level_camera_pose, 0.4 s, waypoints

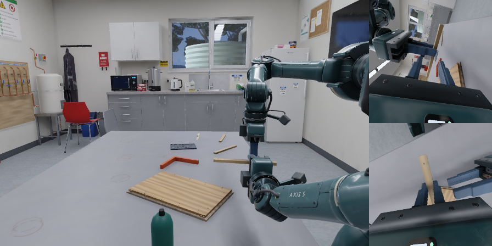R 212 258 713, 0 100 0, -20 0 -98, 15. L 192 257 660, 6 1 100, -1 100 -1, 40. Base. Camera 404, 0 19 98, 100 1 0
R553564428500600500480500402015 L548564415506501600499600499040 B500500500

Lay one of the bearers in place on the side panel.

R545568427500600500437500422000 L548560399507522597463591482040
